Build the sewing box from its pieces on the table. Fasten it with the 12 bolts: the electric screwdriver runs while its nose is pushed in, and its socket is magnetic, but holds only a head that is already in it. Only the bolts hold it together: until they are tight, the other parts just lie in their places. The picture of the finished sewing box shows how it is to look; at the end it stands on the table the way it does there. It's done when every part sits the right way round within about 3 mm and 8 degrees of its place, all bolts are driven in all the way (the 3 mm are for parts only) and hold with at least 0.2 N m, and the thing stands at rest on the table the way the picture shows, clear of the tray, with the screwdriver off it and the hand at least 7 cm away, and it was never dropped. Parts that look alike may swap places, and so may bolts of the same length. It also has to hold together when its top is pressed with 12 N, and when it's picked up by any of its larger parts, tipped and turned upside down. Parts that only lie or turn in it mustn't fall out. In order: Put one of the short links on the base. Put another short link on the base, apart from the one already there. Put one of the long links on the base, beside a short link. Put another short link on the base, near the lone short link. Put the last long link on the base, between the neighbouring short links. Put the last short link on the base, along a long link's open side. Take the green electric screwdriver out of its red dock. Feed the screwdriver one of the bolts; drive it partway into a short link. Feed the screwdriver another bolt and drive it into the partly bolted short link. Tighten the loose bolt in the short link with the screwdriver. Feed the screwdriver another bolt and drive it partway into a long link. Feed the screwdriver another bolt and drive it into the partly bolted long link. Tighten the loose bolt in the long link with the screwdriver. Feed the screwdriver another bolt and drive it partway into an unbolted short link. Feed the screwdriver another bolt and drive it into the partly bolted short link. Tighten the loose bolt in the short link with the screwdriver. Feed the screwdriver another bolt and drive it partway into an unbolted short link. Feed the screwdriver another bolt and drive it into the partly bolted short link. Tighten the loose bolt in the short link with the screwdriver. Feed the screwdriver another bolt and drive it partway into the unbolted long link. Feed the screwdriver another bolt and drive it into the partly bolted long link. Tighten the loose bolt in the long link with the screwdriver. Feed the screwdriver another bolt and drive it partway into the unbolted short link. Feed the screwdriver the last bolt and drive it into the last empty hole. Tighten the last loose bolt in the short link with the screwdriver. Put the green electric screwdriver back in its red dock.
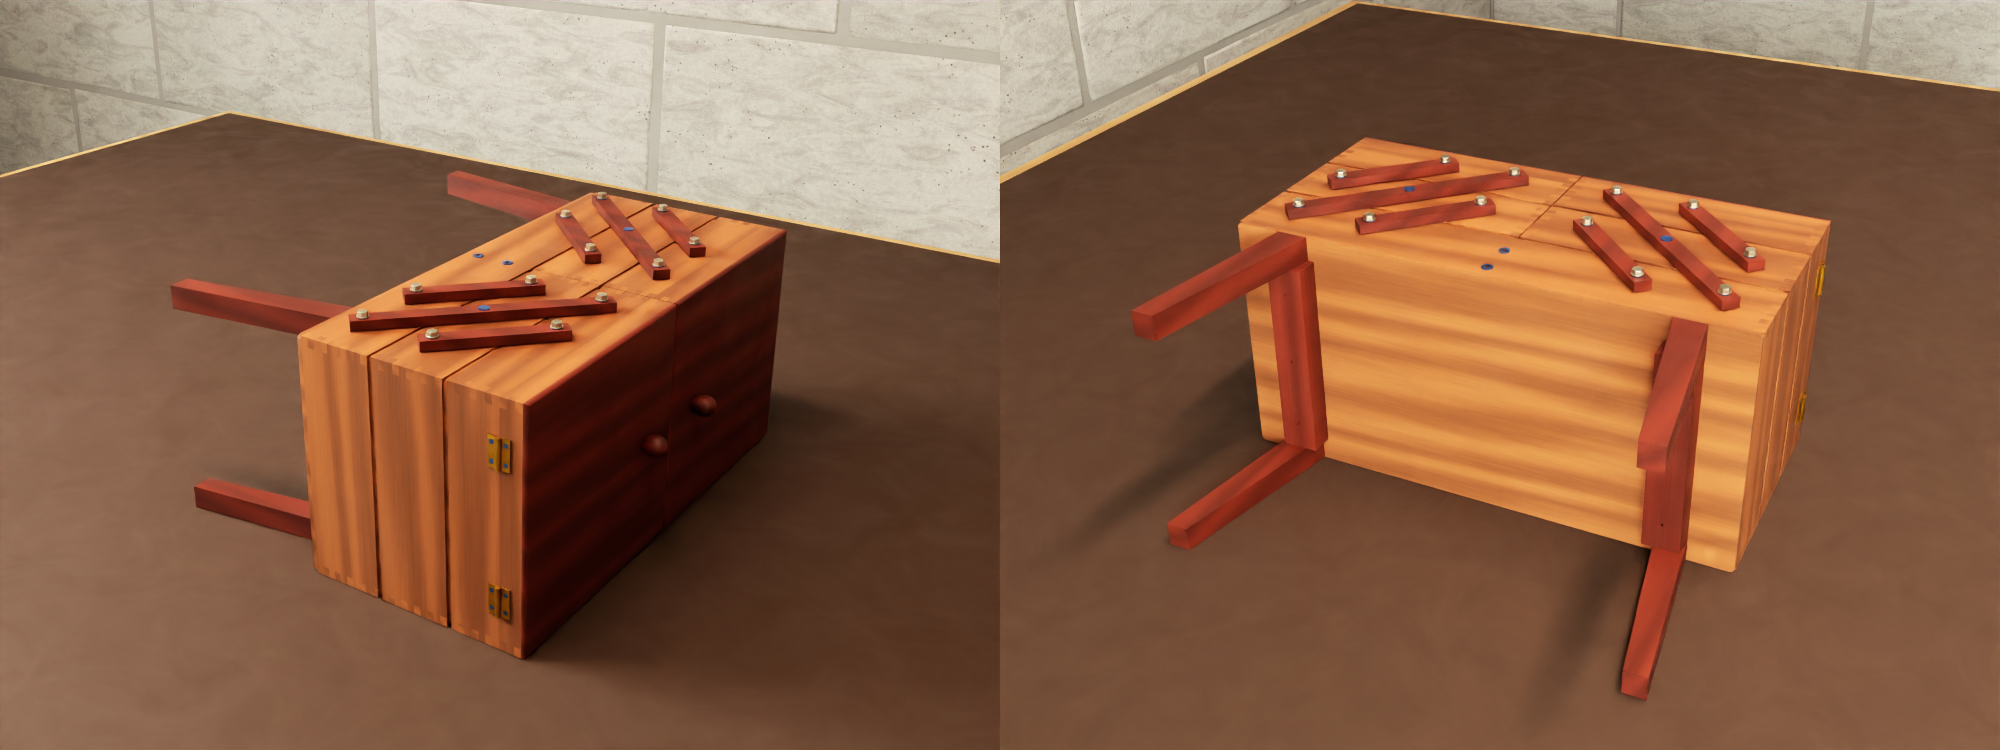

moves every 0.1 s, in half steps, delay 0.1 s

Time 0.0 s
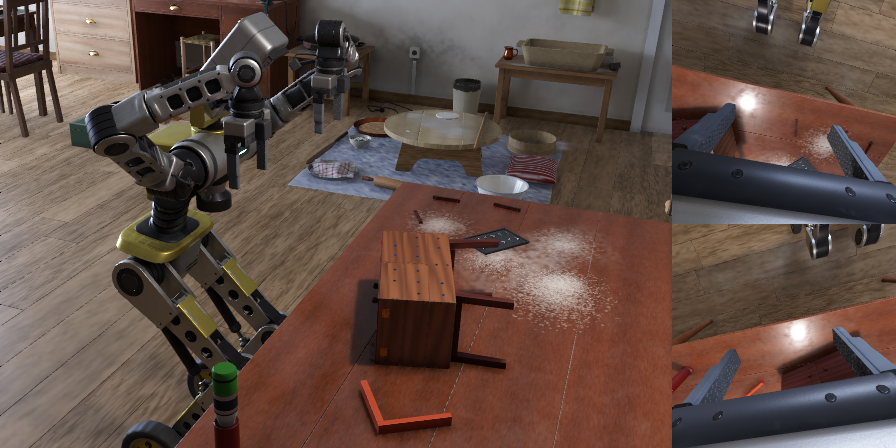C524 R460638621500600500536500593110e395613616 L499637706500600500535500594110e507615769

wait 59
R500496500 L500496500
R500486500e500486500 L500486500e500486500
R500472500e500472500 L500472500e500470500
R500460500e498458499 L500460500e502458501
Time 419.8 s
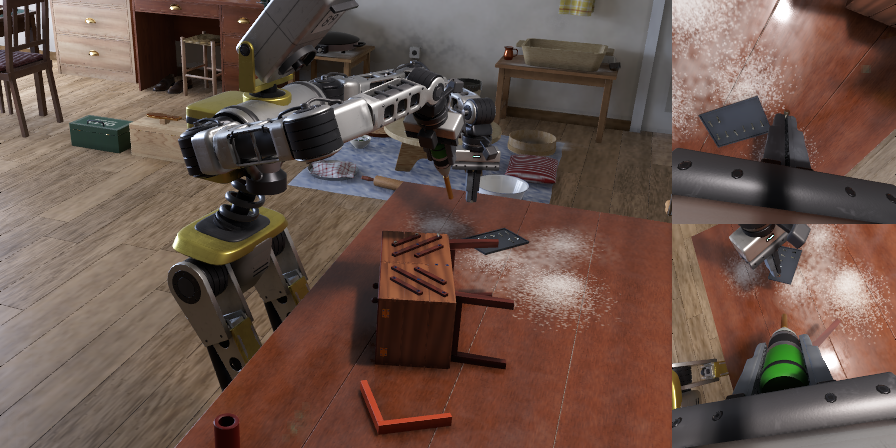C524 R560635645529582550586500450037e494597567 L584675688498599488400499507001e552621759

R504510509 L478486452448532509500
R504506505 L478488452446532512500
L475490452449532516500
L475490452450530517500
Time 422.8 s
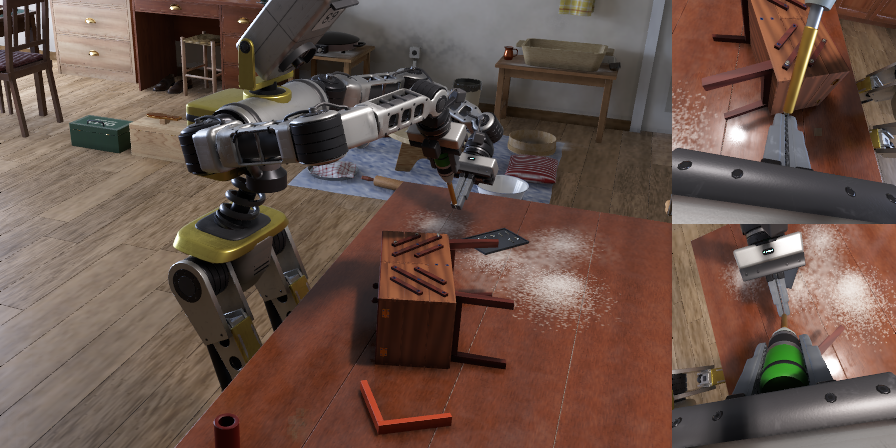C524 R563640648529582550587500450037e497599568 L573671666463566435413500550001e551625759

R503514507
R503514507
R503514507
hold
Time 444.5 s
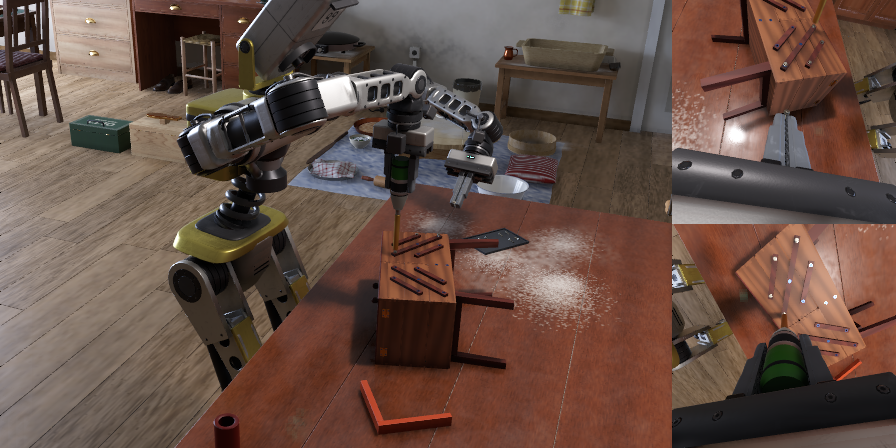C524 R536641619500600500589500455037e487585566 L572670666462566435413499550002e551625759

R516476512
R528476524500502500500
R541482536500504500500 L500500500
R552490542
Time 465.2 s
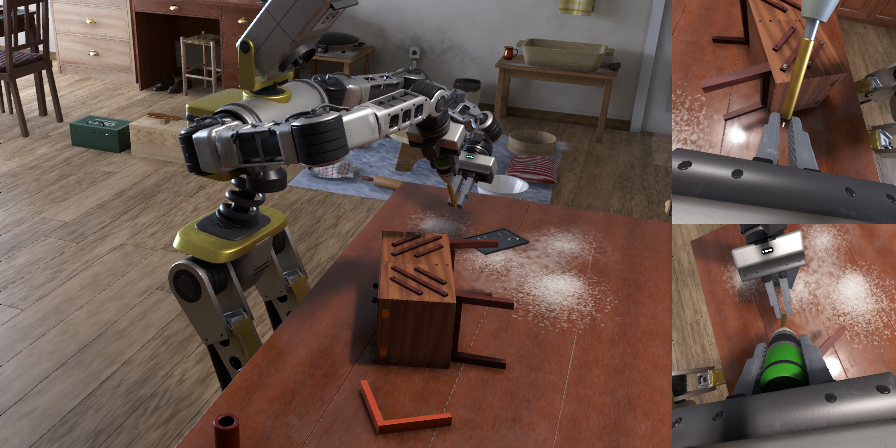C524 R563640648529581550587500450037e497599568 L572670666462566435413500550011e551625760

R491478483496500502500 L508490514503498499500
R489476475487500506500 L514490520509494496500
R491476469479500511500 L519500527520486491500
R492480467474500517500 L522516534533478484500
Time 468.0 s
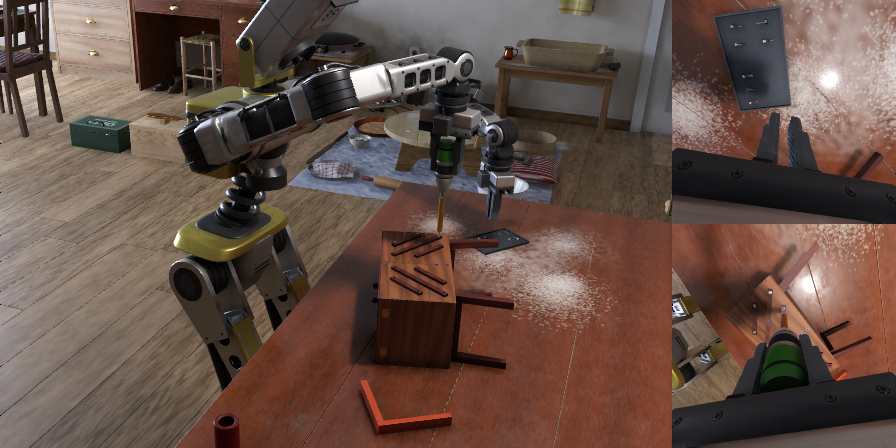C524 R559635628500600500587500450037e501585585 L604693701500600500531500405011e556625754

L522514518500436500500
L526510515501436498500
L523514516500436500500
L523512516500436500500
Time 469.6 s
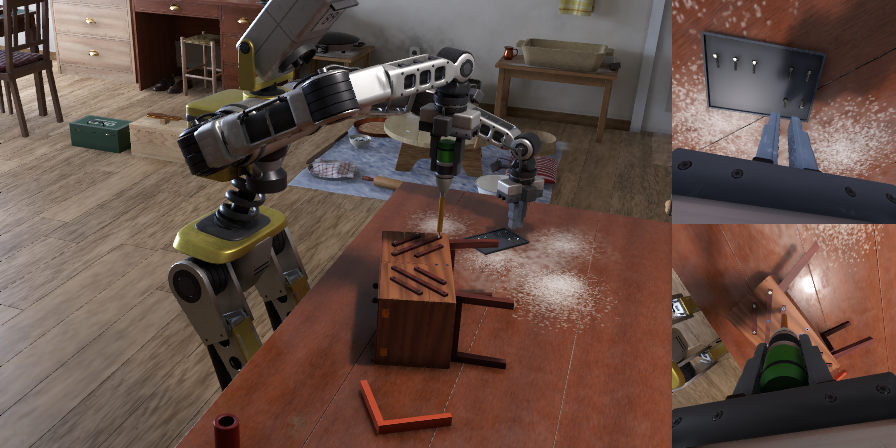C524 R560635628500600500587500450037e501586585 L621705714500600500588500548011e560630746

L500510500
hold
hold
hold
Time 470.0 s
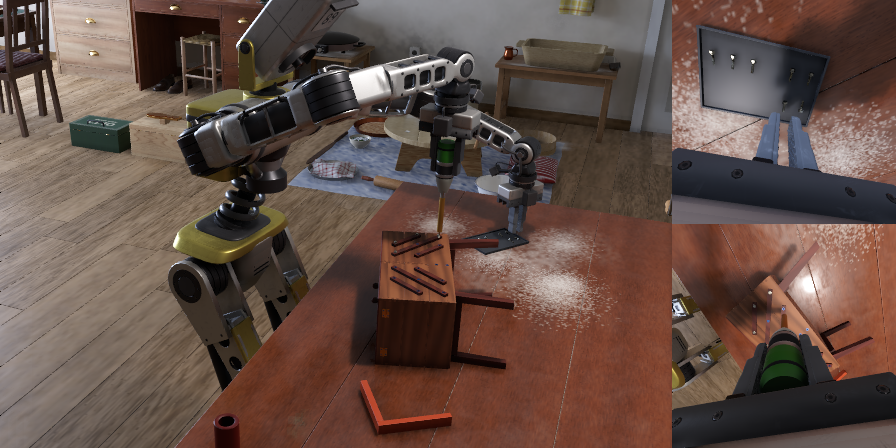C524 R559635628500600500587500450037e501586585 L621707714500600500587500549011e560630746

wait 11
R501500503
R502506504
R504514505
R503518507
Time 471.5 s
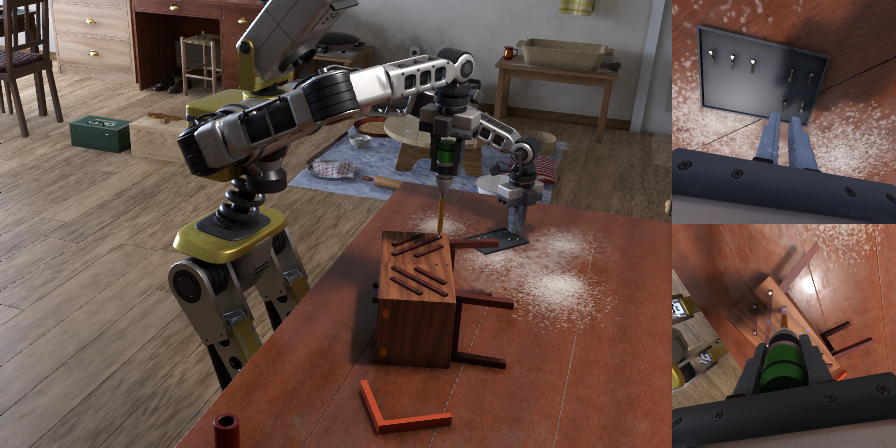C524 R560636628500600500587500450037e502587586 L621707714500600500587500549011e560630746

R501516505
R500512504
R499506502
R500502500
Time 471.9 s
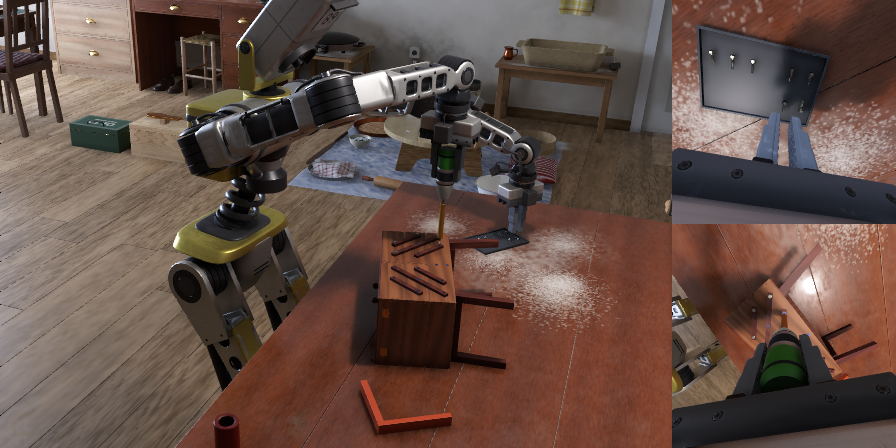C524 R560640629500600500587500450037e502588586 L621707714500600500587500549011e560630746

R500500500
R500500500
R499500502
R500502500
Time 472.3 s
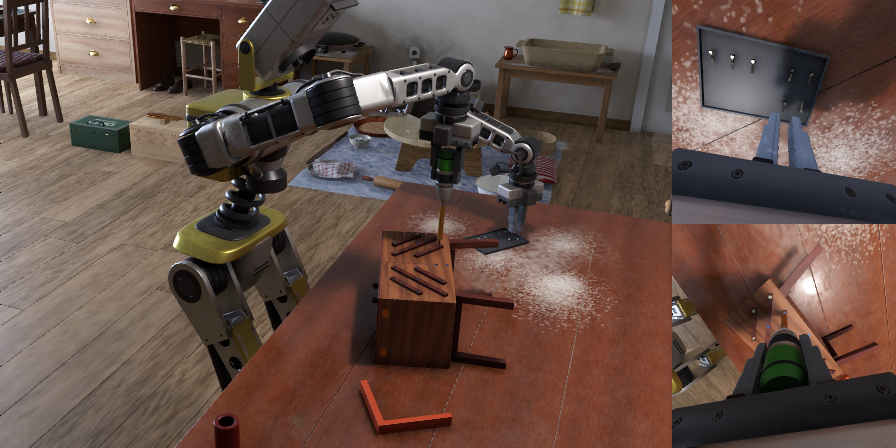C524 R560640629500600500587500450037e502588586 L621707714500600500587500549011e560630746

R500502500
R500502500
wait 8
R503500499
R504500498
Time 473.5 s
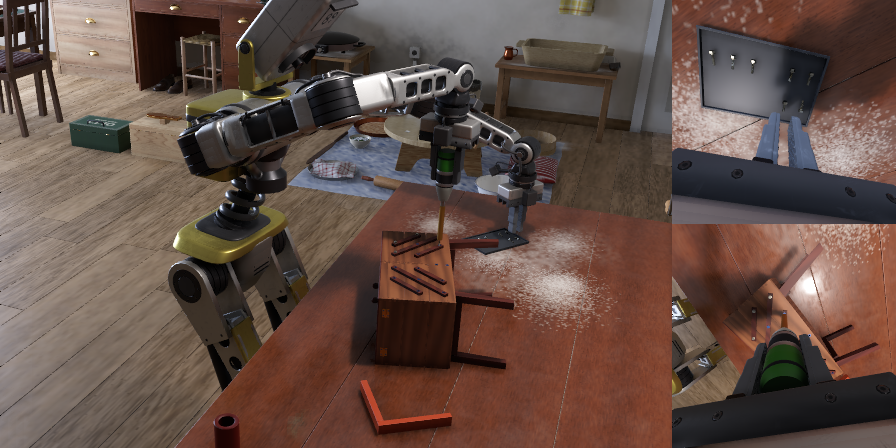C524 R560641629500600500587500450037e503589586 L621707714500600500587500549011e560630746

R504500498
hold
R497500501
hold
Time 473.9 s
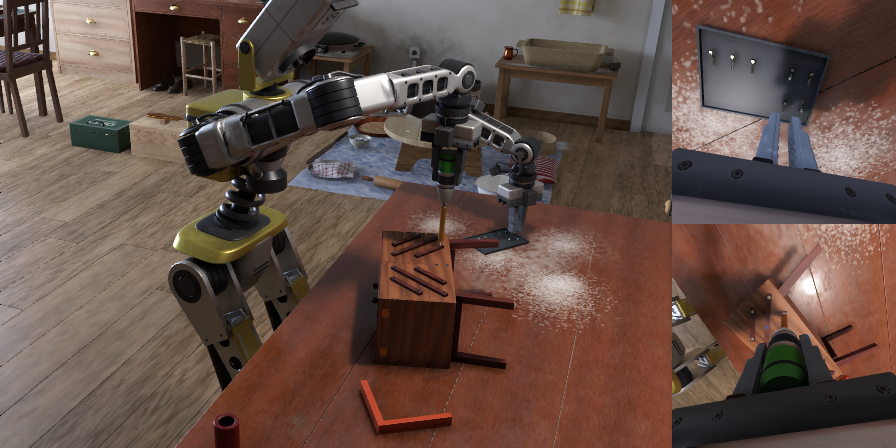C524 R561641629500600500587500450037e503589586 L621707714500600500587500549011e560630746

R496500502
hold
R500498500
hold
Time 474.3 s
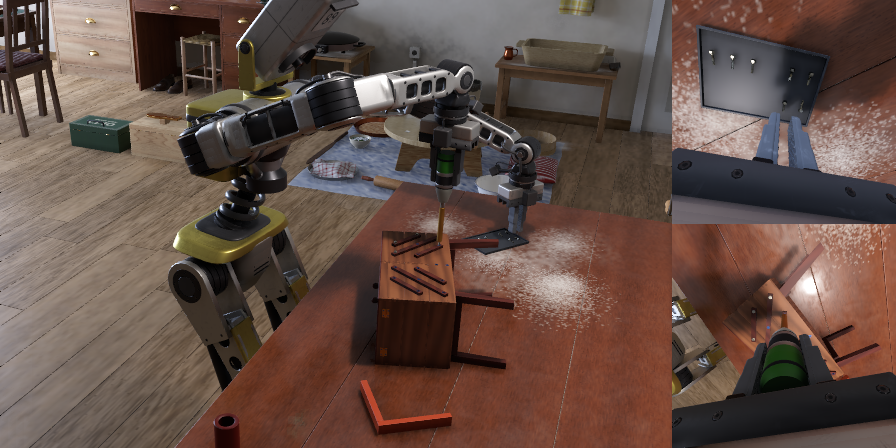C524 R560641629500600500587500450037e503589586 L621707714500600500587500549011e560630746

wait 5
R499500502
R499502502
hold
R500500500
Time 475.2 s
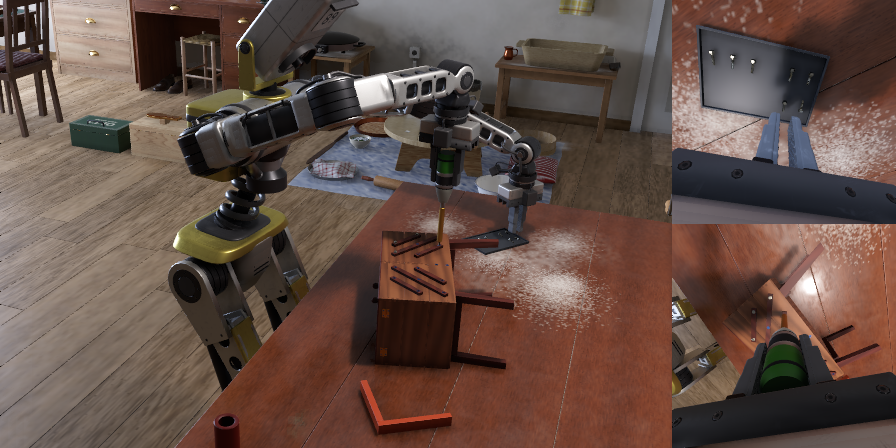C524 R560642629500600500587500450037e503589586 L621707714500600500587500549011e560630746

R500500500
R500502500
R500502500
R500502500
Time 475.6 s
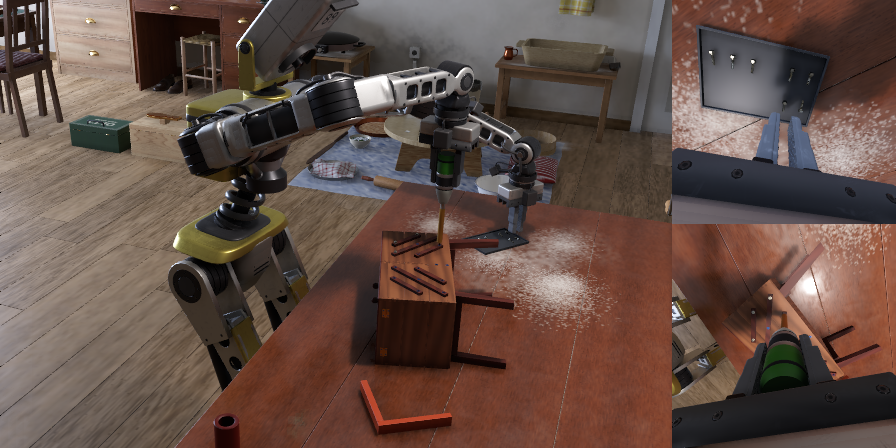C524 R560642630500600500587500450037e503589585 L621707714500600500587500549011e560630746

hold
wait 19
R500502500 L500504500
R500506500 L500510500
R500510500 L497520501500498500500
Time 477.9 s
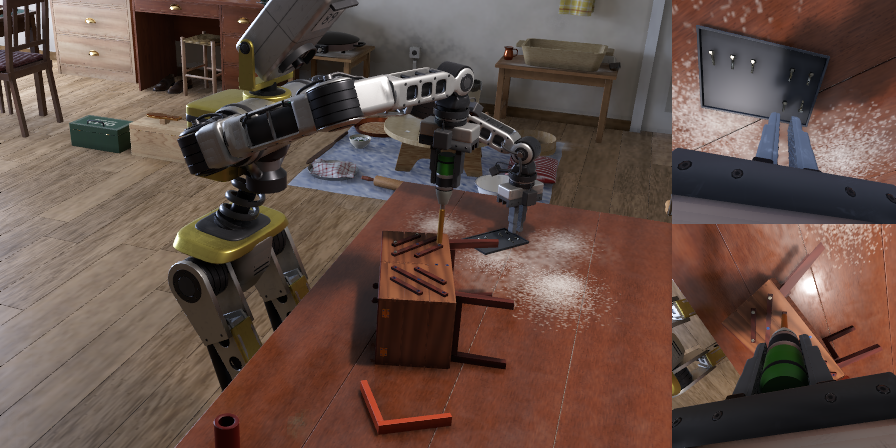C524 R560642629500600500587500450037e503589585 L621707714500600500587500549011e561631746

R499512497 L496530502500496500500
L498530503e501504494
L499524502
R500508500 L500516500
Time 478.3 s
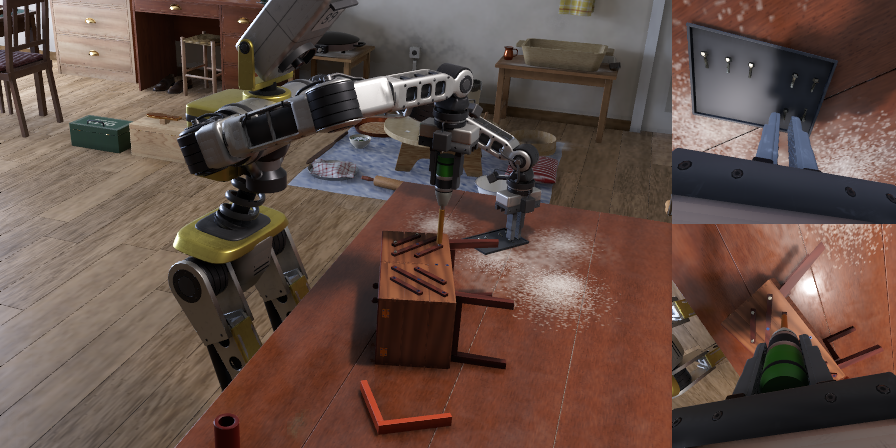C524 R560643629500600501587500450037e503589585 L620713714500600500586500551011e561632745

L498512499
hold
R501508498499500502500 L501502498
L501500498500498500488
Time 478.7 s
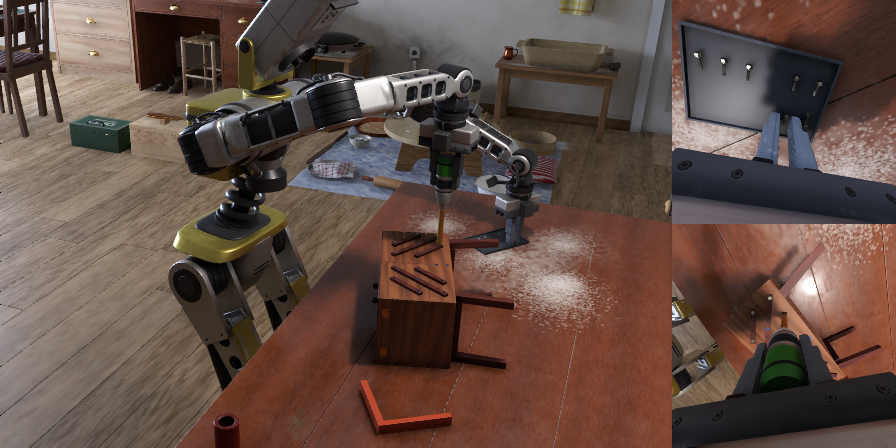C524 R560643629500600500587500450037e503589585 L620715714500600500586500551011e561633744

hold
L500500500500500500500
hold
hold
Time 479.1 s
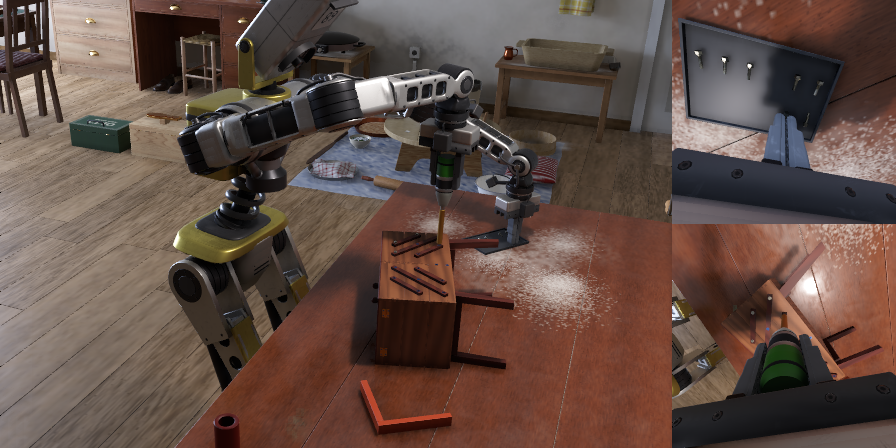C524 R560643629500600500587500450037e503590585 L620715714500600500586500551001e561633744

R498506499
hold
hold
hold
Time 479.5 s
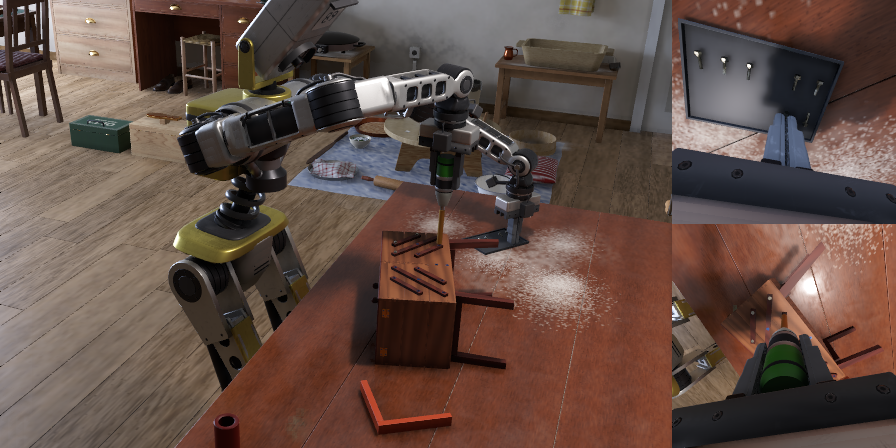C524 R560643629500600500587500450037e503589585 L620715714500600500586500551001e561633744

hold
hold
hold
hold
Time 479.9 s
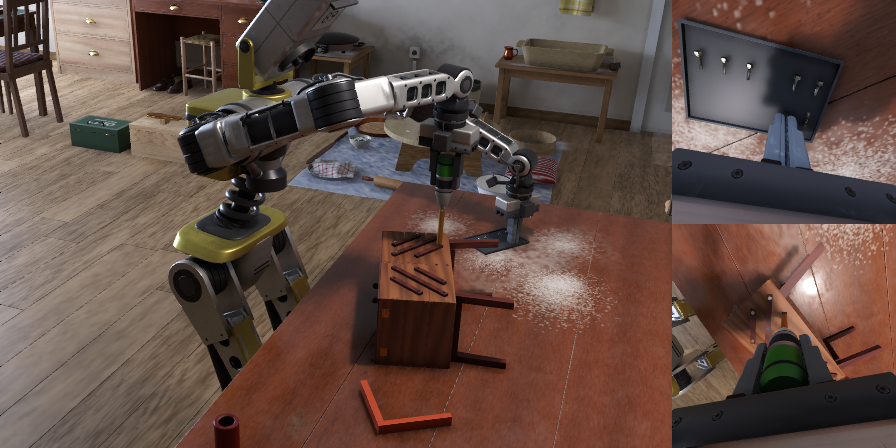C524 R560643629500600500587500450037e503589585 L620715714500600500586500551001e561633744

R498504499
R498500499
hold
R499500497
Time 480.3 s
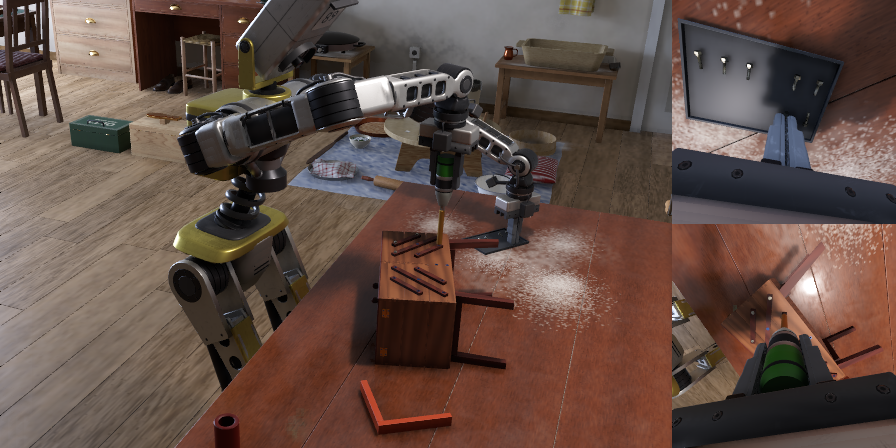C524 R560643629500600500587500450037e503589585 L620715714500600500586500551001e561633744

hold
hold
hold
hold
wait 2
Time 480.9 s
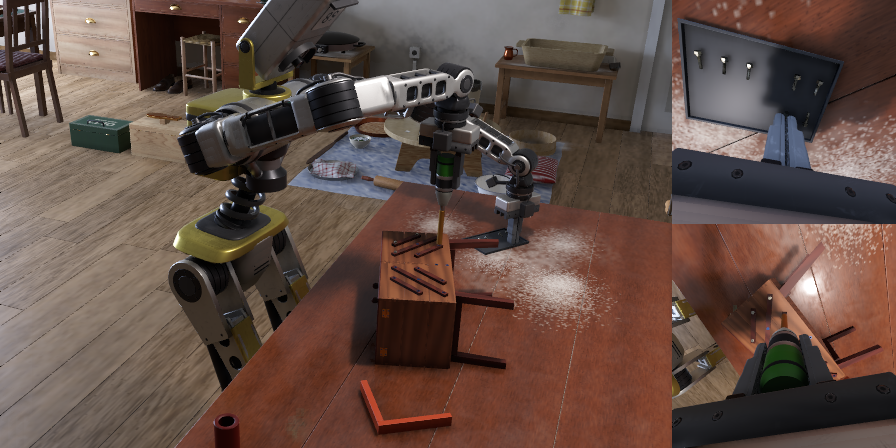C524 R560643629500600501587500450037e503589585 L620715714500600500586500551001e561633744

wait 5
R500502500499494502500
R500500500499488502500
R500492500497490501500
R499484502
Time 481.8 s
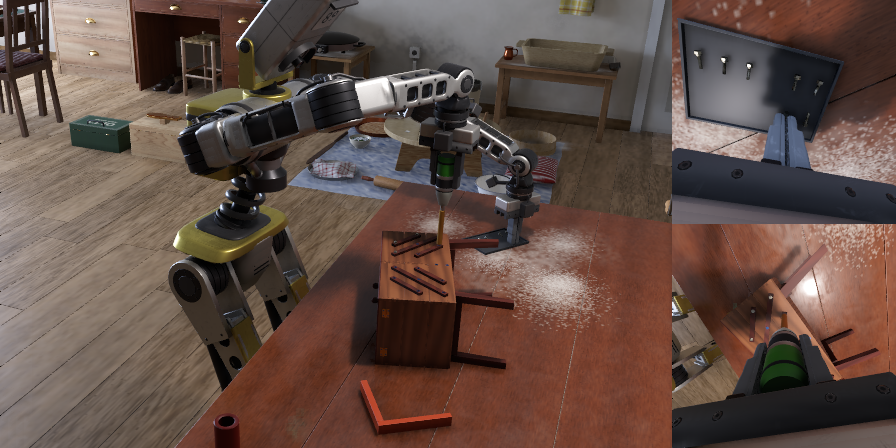C524 R560643629500600500589500455037e503590585 L620715714500600500586500551001e561633744

R500482500
R499488502500500500500
hold
hold
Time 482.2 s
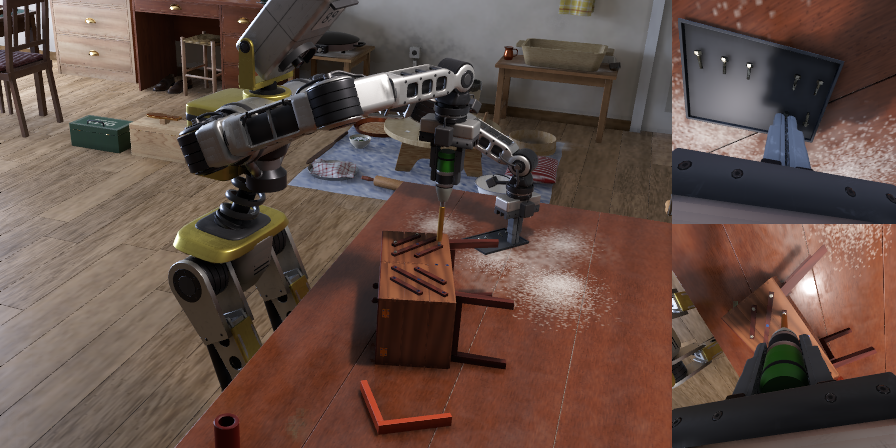C524 R560641629500600500589500455037e503589586 L620715714500600500586500551001e561633744

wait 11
L500498500
R502492501 L500492500
R501484503504500498500 L500484500500502500500
R500474507510500494500 L496474495500510500500
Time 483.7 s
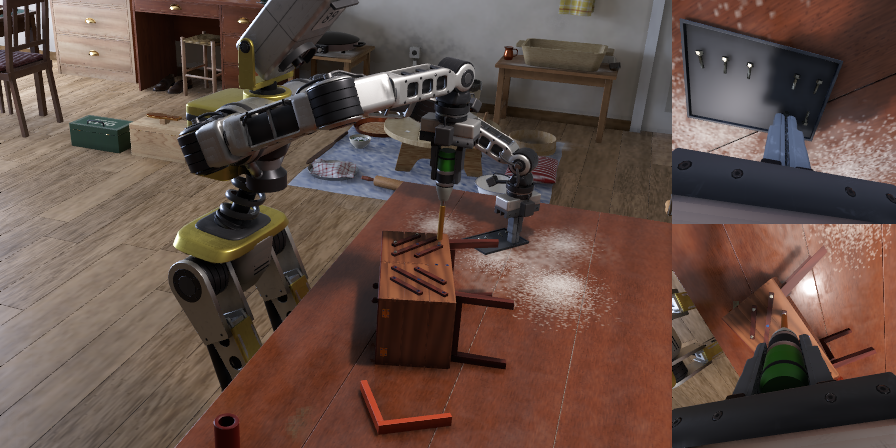C524 R560639630500600501589500455037e503588586 L620713714500600500586500551001e561632745

R499472513517502491500 L492466490500522500500
R498474522524504487500 L487466487500538500500
R497480528531504483500 L480474486500550500500
R499486530532504482500 L477478484500558500500
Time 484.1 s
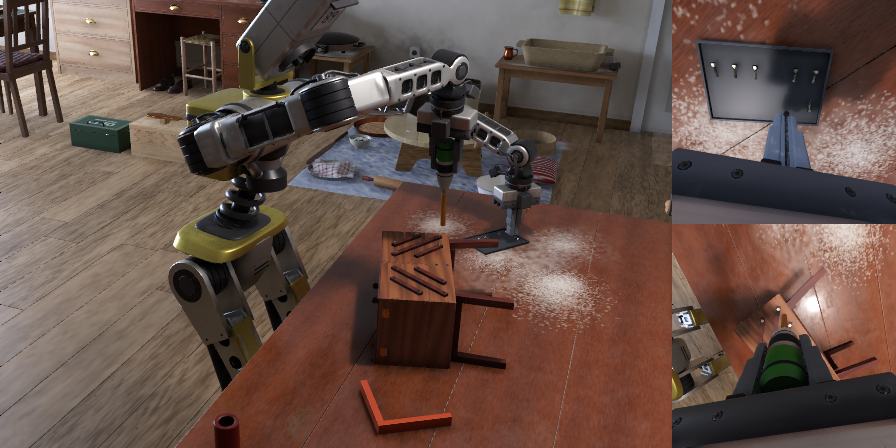C524 R560635634510598518589500453037e499588579 L618707711500600500596500527001e560629748

R500492528532504482500 L474480485500560500500
R501496529534504483500 L474480485500560500500
R500498531533502484500 L474480485500560500500
R500500531528502484500 L477480484500560500500
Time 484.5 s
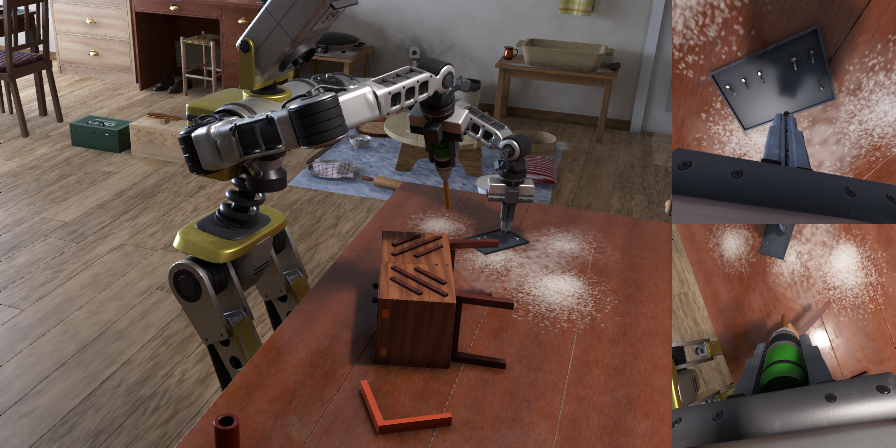C524 R560634641522589540587500451037e496594569 L612702708500600500598499482001e558627751

R500504528524504487500 L478482487500560500500
R504510521514502492500e496512488 L475482487500562500500
R505512515507500497500 L471482485501562503500
R504510512 L474482489501562503500
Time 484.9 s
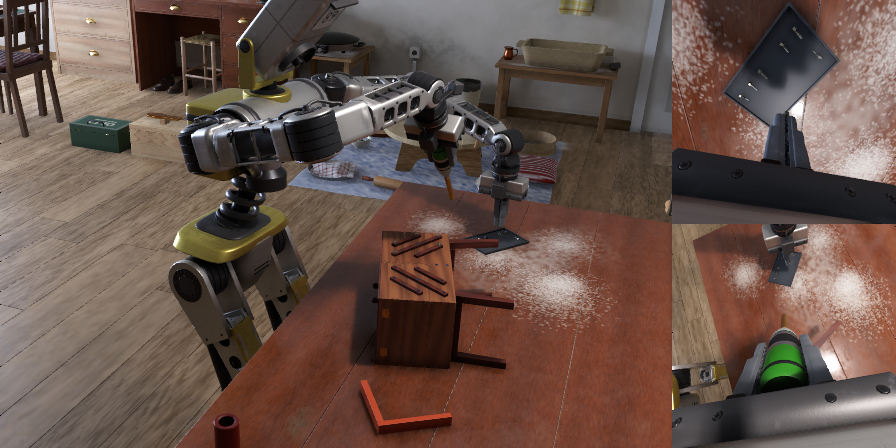C524 R561636646529582550587500450037e495597566 L607698705500600500580500440001e556626753

R501508505 L476480490500560500500
L477478488500560500500
L476480486500562500500
R500498500 L478482487500562500500
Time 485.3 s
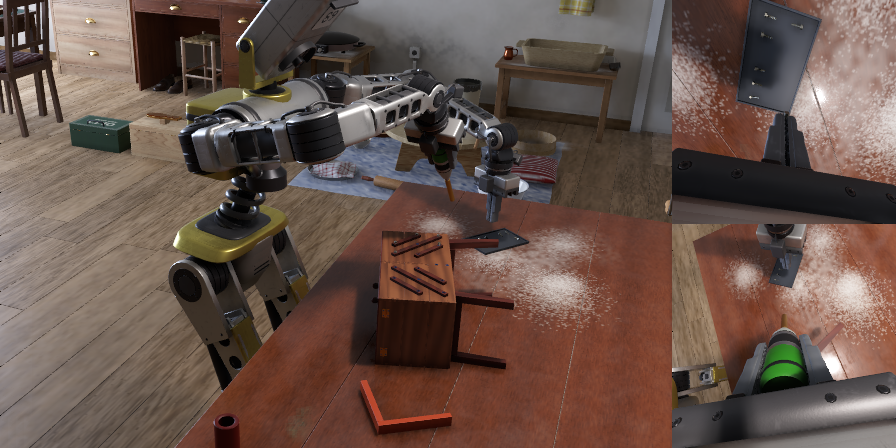C524 R561637646529582550587500450037e495598567 L602694702500600500545500411001e555625755

L480482490500560500500
L480480490500562500500e497488505
L480480490500562500500
L480482490500562500500
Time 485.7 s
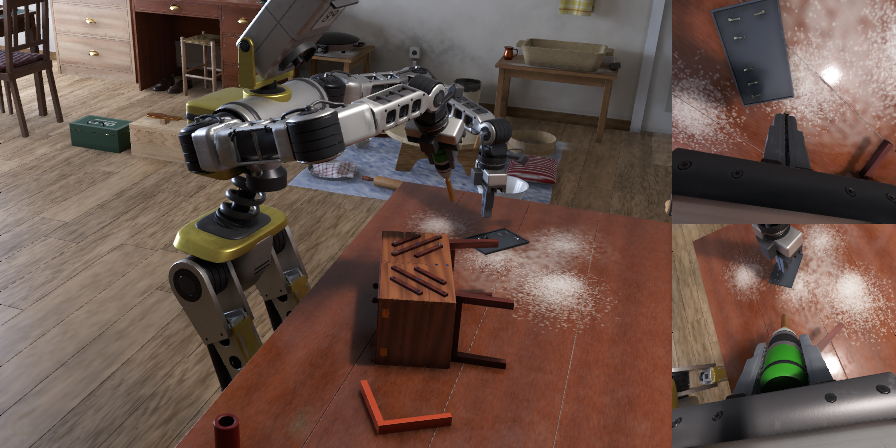C524 R561637646529582550587500450037e495597567 L597690700500600500500500400001e554623757

L479482492500560500500
L480480490500560500500
L482480487502560501500
L482480487502562501500
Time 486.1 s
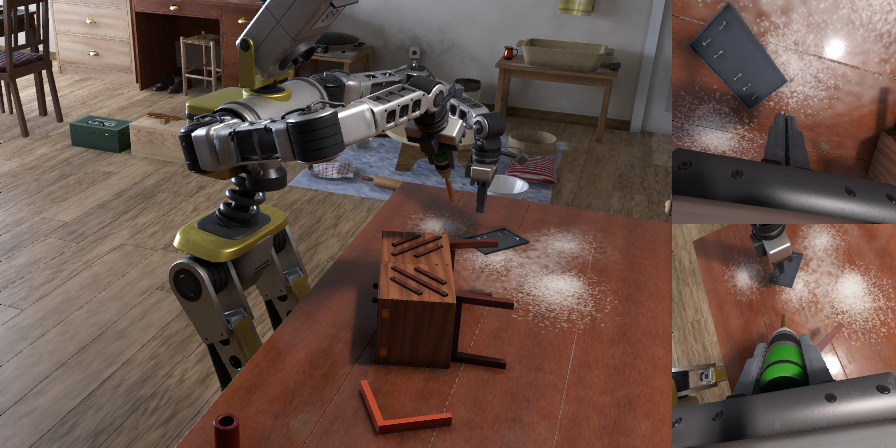C524 R561637646529582550587500450037e495598567 L593686698500600500456500410001e553622757

L484482488499562502500
L483482490499560502500
L484482488500560500500
L483480485500562500500
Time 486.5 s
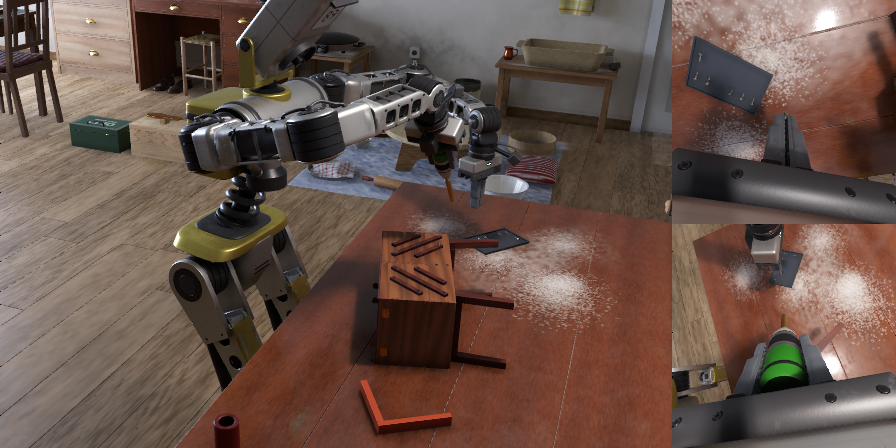C524 R561637646529582550587500450037e495597567 L590682695500600500421500439001e553622757

L483480485500562500500
L485478486500562500500
L486478485498560499500e502488497
Re498502499 L484482479491556499500
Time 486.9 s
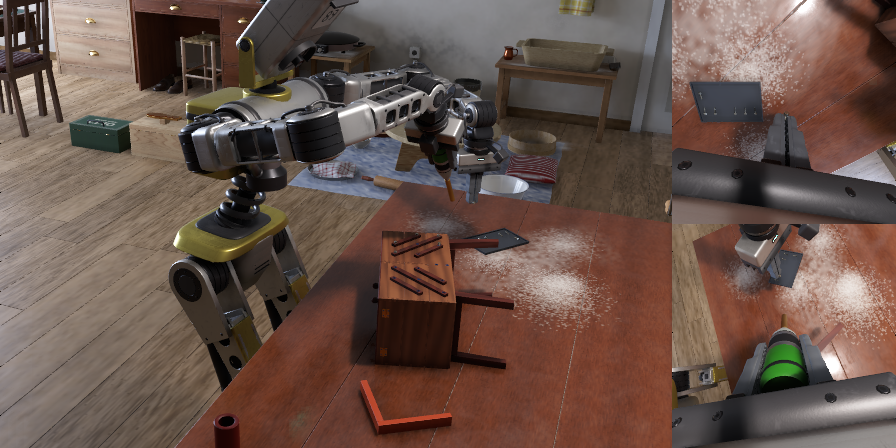C524 R561637646529582550587500450037e495597567 L586677692500600499402500480001e554620757

L484486472481552500500e491496511
Re497506501 L481488465467542504500
R500494500501500498500 L478486459456536504500e474496529
Re498506499 L473490459451532508500
